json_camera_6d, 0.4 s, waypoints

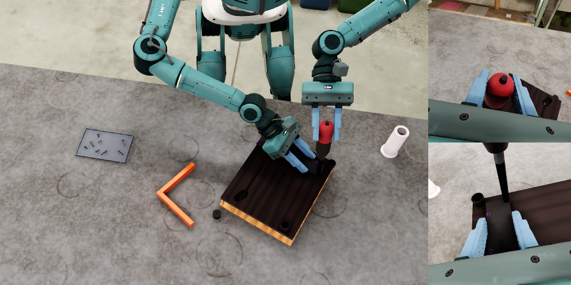R 247 51 1162, 71 67 23, -53 71 -46, 39. L 253 -15 982, -4 99 -10, -99 -3 15, 34. Base. Camera 1830, 0 -54 -84
{"right": {"position": [0.247, 0.051, 1.162], "rotation": [0.472, -0.207, -0.857, -0.528, 0.712, -0.463], "gripper": 0.039}, "left": {"position": [0.253, -0.015, 0.982], "rotation": [-0.146, -0.104, -0.984, -0.988, -0.029, 0.150], "gripper": 0.034}, "base": [0.000, 0.000, 0.000]}

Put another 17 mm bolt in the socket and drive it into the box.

{"right": {"position": [0.246, 0.054, 1.163], "rotation": [0.471, -0.207, -0.857, -0.528, 0.712, -0.462], "gripper": 0.020}, "left": {"position": [0.253, -0.012, 0.983], "rotation": [-0.147, -0.104, -0.984, -0.988, -0.030, 0.151], "gripper": 0.010}, "base": [0.000, 0.000, 0.000]}
